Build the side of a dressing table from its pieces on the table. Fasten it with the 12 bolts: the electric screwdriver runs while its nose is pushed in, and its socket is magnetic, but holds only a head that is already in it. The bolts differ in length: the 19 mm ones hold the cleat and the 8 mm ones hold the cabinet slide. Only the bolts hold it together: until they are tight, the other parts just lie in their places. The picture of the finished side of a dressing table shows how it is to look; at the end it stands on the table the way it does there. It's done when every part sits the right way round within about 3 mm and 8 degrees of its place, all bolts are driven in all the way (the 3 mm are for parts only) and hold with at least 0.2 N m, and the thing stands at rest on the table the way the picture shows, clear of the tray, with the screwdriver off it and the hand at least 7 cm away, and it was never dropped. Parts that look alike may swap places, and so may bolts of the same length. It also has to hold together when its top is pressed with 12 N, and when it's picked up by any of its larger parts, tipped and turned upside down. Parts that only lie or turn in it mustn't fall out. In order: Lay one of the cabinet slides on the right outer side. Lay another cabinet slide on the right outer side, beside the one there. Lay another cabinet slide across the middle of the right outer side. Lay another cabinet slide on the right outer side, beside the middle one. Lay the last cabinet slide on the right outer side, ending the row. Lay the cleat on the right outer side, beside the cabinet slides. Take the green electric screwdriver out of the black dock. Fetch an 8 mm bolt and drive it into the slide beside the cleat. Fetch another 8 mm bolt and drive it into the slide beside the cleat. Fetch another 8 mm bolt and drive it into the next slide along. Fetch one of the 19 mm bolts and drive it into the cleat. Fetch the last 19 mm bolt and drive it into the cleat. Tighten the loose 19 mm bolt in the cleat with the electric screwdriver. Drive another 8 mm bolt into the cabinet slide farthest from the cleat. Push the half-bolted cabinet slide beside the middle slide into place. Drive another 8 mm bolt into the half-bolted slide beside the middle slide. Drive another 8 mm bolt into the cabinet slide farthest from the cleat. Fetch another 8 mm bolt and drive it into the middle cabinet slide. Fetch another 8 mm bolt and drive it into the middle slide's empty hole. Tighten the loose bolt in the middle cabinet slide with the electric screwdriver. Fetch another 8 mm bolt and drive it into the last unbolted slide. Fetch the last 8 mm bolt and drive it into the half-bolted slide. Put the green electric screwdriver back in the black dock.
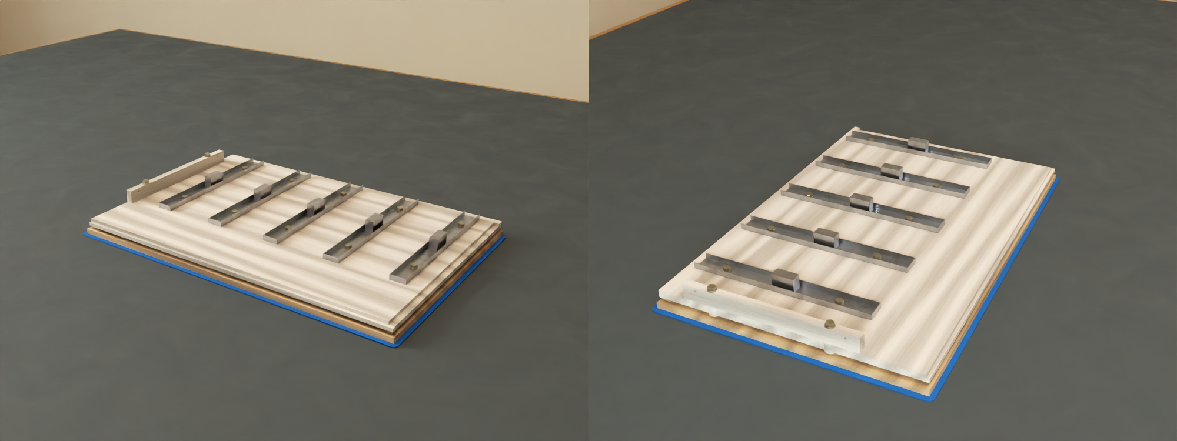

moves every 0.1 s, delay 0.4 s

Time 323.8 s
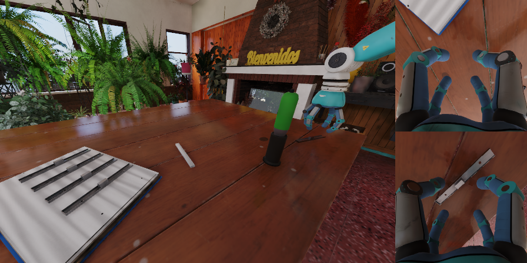C525 R611546364500600499530500405063t500462623i538500624m500538623r462500623e626459301 L383532284500600500591500459048t500530623i531500623m500469623r469500623e368470214 E471525

hold
hold
hold
hold
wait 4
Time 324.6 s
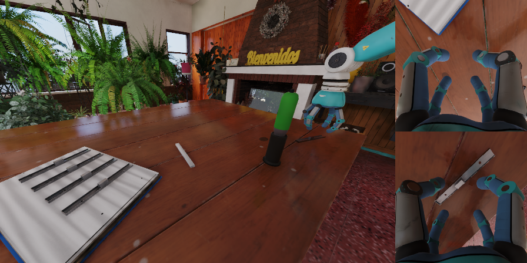C525 R611546364500600499530500405063t500462623i538500624m500538623r462500623e626459301 L383532284500600500591500459048t500530623i531500623m500469623r469500623e368470214 E471525

hold
hold
hold
hold
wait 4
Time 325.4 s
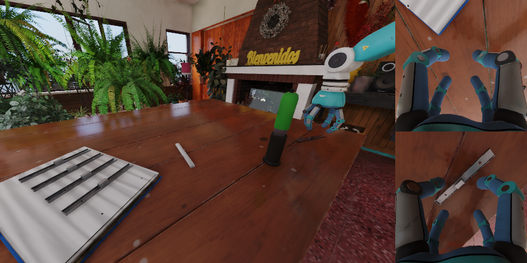C525 R611546364500600499530500405063t500462623i538500624m500538623r462500623e626459301 L383532284500600500591500459048t500530623i531500623m500469623r469500623e368470214 E471525

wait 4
R501501499t500505500i494500500m500495500r505500500
R500509501t500512500i487500500m500488500r512500500
R500517503t500512500i487500500m500488500
R500519503501499500500t500512500i488500499m500488500r512500500
R500517502t500505500i493500499m500494500r505500500
